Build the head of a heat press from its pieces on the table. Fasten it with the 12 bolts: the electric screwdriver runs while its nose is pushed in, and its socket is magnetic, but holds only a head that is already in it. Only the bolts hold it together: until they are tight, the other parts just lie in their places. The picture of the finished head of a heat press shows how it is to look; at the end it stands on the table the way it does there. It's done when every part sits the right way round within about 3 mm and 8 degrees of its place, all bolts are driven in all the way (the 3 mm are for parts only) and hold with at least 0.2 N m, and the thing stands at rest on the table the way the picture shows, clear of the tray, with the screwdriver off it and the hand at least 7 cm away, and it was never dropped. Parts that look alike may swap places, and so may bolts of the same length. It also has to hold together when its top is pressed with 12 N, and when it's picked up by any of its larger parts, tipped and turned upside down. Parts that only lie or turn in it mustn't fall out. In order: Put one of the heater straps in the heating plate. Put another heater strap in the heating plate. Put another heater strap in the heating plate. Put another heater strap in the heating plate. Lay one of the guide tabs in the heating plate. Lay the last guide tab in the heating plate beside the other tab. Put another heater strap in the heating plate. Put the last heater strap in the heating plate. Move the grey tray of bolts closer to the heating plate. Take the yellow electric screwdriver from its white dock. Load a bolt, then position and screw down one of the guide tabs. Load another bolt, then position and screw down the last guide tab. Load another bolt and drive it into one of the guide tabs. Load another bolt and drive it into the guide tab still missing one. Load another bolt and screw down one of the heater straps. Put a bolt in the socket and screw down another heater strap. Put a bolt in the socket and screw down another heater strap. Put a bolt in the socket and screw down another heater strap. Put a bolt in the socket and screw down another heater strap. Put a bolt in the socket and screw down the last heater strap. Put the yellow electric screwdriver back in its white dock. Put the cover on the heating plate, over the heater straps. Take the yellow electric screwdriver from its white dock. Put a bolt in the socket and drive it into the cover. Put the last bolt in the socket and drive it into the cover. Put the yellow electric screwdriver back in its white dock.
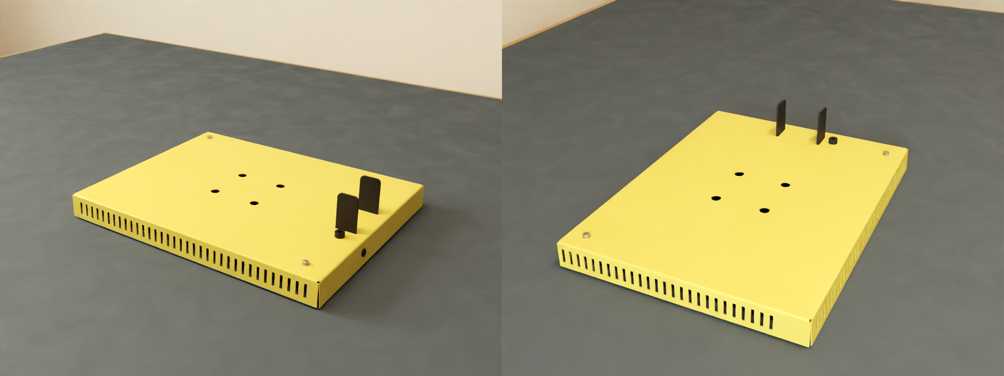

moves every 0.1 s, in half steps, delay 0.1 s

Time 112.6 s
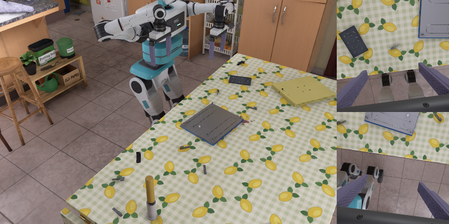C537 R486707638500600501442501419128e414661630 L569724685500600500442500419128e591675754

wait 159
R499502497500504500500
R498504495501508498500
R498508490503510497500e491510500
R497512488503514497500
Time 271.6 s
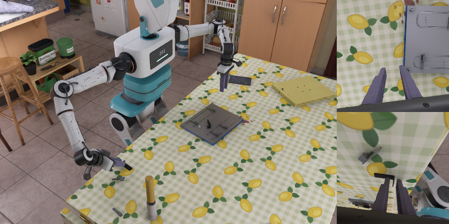C537 R439784519547570554425501566017e380688535 L577761644500600500443500418034e574694720

R504508506
hold
hold
R500500500500500500483
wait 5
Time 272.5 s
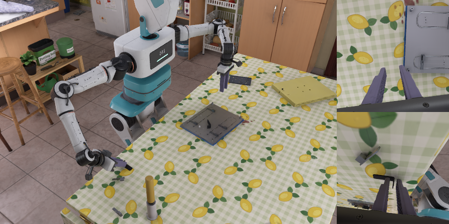C537 R439785520547570554425501566017e381689534 L577761644500600500443500418034e574694720

hold
hold
hold
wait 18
R500490500 L498500495498508499500
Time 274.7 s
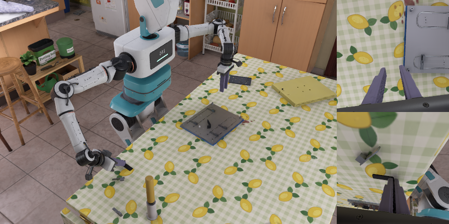C537 R439785520547570554425501566002e381689534 L577761644500600500443500418034e574694720

R500470500 L495500487491520500500
R510452507500498500500 L488498477484536502503
R528442521503494499500 L483496470477552498500e490498522
R550448535505490498500 L481496465473560497496
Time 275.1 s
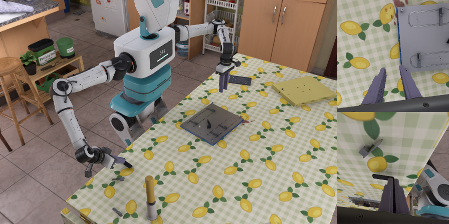C537 R440780520547570554424501565002e379687537 L576761642499600494431495428034e574694721

R570466549508488497500 L479496464472560494500
R582480556508488497500 L478496462471560491492
R583486559508488497500 L478494460471560487500
R583486559509486495500 L479494458470560484500
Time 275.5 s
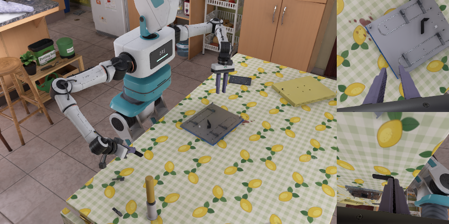C537 R455771530543567560419499559002e380687535 L571760634496597474406488468029e571695726

R585486560511486496500 L481494459469558482500
R585484560511488496500 L483492460468556479496
R586484558509488495500 L482490461468556475500
R585484555509488495500e557524466 L481490463466554472500e487500518
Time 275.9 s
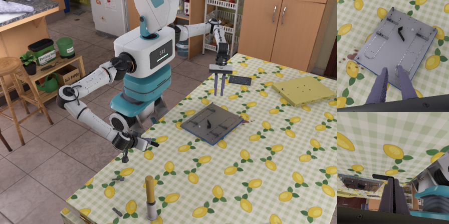C537 R473768543538561570413497550002e389693528 L566759625493589455401499514025e569698730

R582484556509488495500 L481490463467552470500
R580484557509488495500e566520470 L481492463466550468497
R580484557509488495500 L481492463467548466507
R580482557509488495500 L481490463467546461500
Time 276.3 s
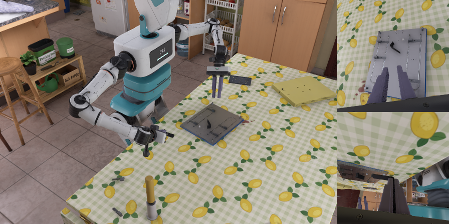C537 R492765556532555577409497541002e403698520 L562757617490577438417528548022e566698733

R580482557509488495500 L479490464466544459500
R581482558509490495500e586520484 L479490464464542458497
R581482558509490495500 L481492465465538456500
R583482554509488495500 L481492465466536454496
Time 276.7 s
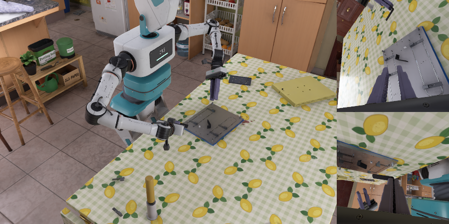C537 R510761568526549583405497531002e421704516 L558755609487563423450563560022e565701734

R586482553509488495500 L479488464465534451506e503510493
R584484553509490495500 L481492463466530454504
R581482549509492495500 L480498461470522458500
R568486543509494495500 L483504460480514471500
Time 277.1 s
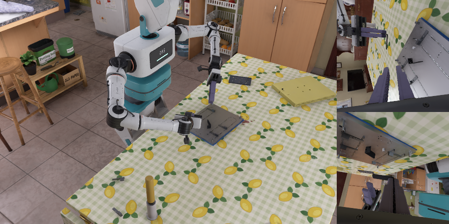C537 R529757580519542589402499522002e443709516 L553753601485545412491588547018e566705733

R550492531506494496500 L487508459489508484500
R528496515 L494508469
R511498505501500498500
R502500501 L501500498
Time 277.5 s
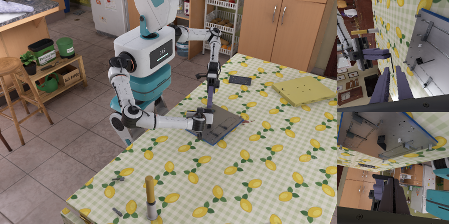C537 R540755587516538591401500517002e456712520 L550755593484539409507592538016e568711726

hold
hold
hold
hold
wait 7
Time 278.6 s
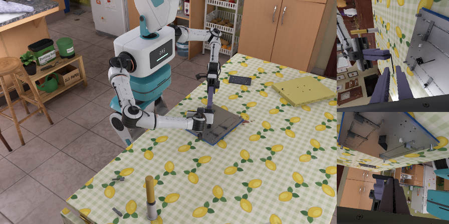C537 R540755587516538591402501517002e456712520 L550755592485539409507592538016e568712726

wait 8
L501502498
L503504497
L503504493
L502504486
L499506482
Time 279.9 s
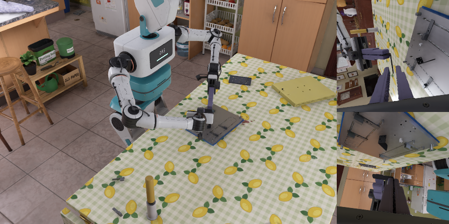C537 R540755587516538591402501517002e456712520 L551755591484539409507592538016e569712725

L496508479
L497508477
L499508482
L499504488
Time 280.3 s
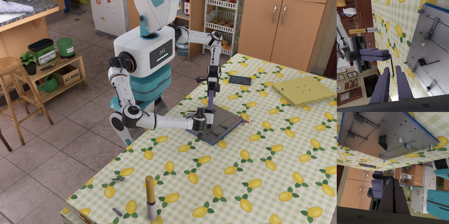C537 R540755587516538591402501517002e456712520 L550757586484539409507592538016e569716721

L500502496
hold
hold
L500500500500500500484
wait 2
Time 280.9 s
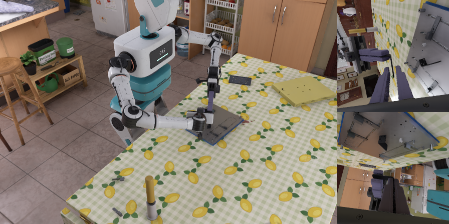C537 R540755587516538591402501517002e456712520 L550758585484539409507592538016e570717720

hold
hold
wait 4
L500500500500500500500
hold
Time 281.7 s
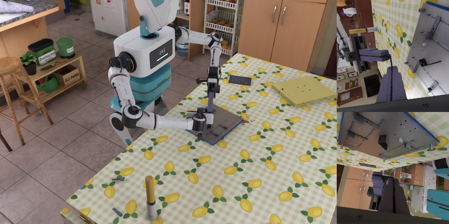C537 R540755587516537591402500517002e456712520 L550758585484538409507592538001e570717720

hold
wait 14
R500500500500500500514
hold
hold
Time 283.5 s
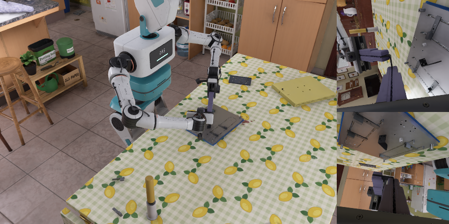C537 R540755587516537592402500517002e456712520 L550758585484538409507593537001e569717720

hold
hold
hold
R499498493
R496492474
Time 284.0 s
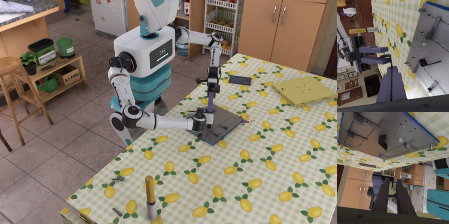C537 R540755587516537591402500517016e456712520 L550758585484538409507592537001e570717720

R488486453497500503500
R470488434493502510500e476468485
R450496425489502519500 L502502501503498503500
R431508430483504529500 L502506505512494512500
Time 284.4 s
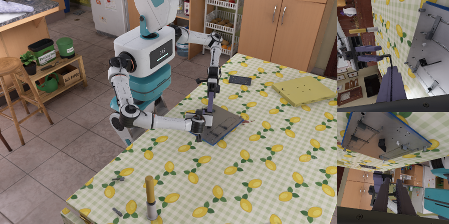C537 R537753578516540590402498518016e453709518 L550758585484538409507592538001e569717720

R419518436475506537500 L505512509523486523500
R415522436472508538500 L506516511533478534500
R415526436473510536500 L507520514539472541500
R417528437473512536500 L506520516539468541500
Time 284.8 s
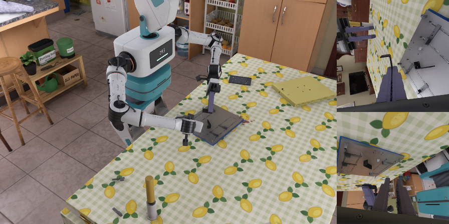C537 R520756563508557582406477525016e442701515 L551760587486550415488585552001e570718718

R417526437471512535500e456468496 L505518518539466539500
R417526435472512534500 L507516518540462538500
R417526430470514533500 L504518519539458535500
R413526429468516532500 L504518519539456530500
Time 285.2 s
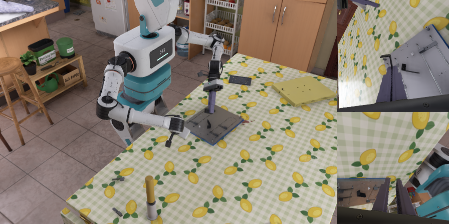C537 R501762549498573568418460541016e430694514 L553764591489570430450557565001e572717712

R415522431467518529500 L508516521540454529500
R417518430468518527500 L508516521539452526500
R417516430467518525500 L508516521538450523500
R418516433465520524500 L510514522537448521500
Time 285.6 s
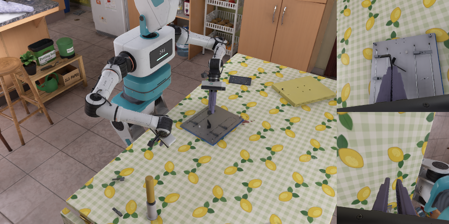C537 R482767534488586550435455562016e419692515 L554767595493586450419525554001e575716702

R418516437465520524500 L510512522537446516500e510486443
R421514436464520521500 L507514523538446513500
R420514434463522519500 L507512523535446509500
R418516433462522516500 L505512522534444506500
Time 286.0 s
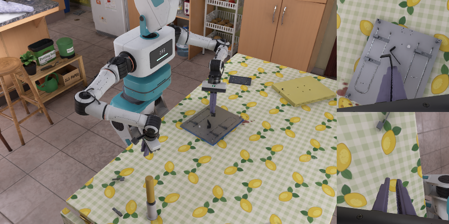C537 R464770519479593529454464581016e407692518 L556770600497596474402502520001e577714690

R416518434463522514500 L506520520531448503500
R415516431463522514500 L504534515526458501500
R420518434465520511500 L501544512518470499500
R433530444471516507500 L501546507510484498500
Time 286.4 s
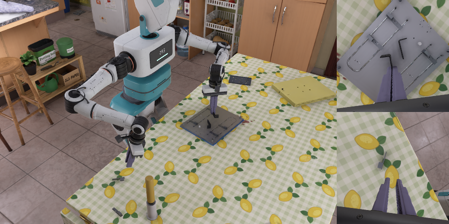C537 R445774504471596507473485595016e395693524 L557775604500600496402499482001e576715680

R450542460480512506500 L501538503
R469542477489506504500 L500522500
R484532491
R495516498498500499500
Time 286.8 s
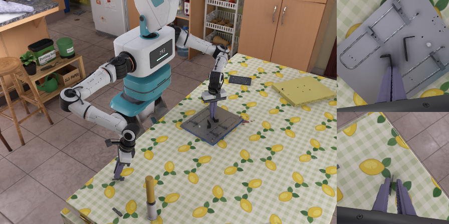C537 R433781495467594495482499598016e390694527 L557783605501600501403501475001e574718678

hold
hold
hold
hold
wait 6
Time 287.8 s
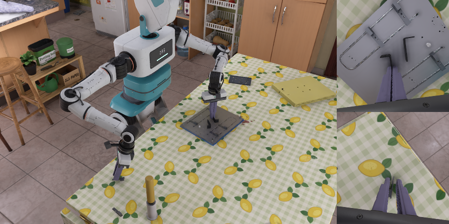C537 R432783495467594494482500598016e390694527 L557783605501600500403501475001e574718678

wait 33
R500502500
R496508500 L498500499
R493514501 L496500498
R494514499 L496504498
R495512498 L501508498
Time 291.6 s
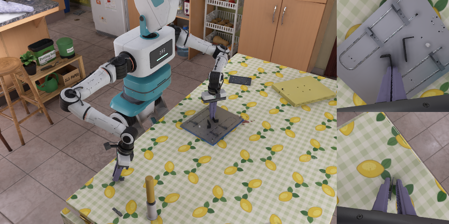C537 R431786495467594494482500598016e390694527 L557783605501600500403501475001e574718678

R496508498
L500502500
hold
R503500499500500500484
hold
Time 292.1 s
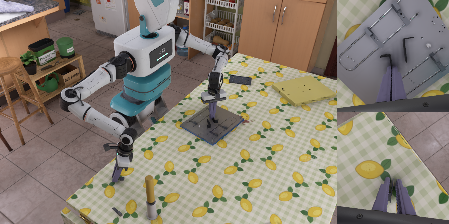C537 R431787495467594494482500598016e390694527 L557784605501600500403501475001e574719678

hold
hold
hold
hold
